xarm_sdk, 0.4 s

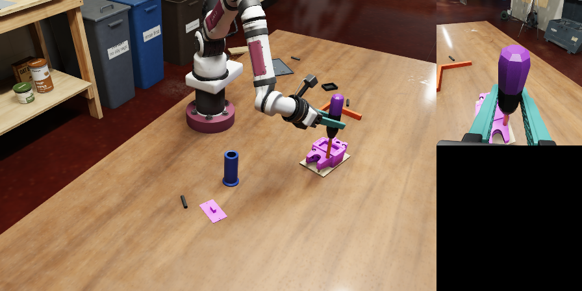R 435 -42 932, 53 72 -46, 81 -59 1, 32. Camera 630 -968 1528, -42 68 -61, 85 53 0
arm.set_servo_cartesian([435.4, -42.2, 931.6, 179.1, -62.8, 54.7])
arm.set_gripper_position(341)

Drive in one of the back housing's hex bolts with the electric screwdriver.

arm.set_servo_cartesian([434.7, -44.4, 932.3, 179.4, -63.8, 54.5])
arm.set_gripper_position(533)
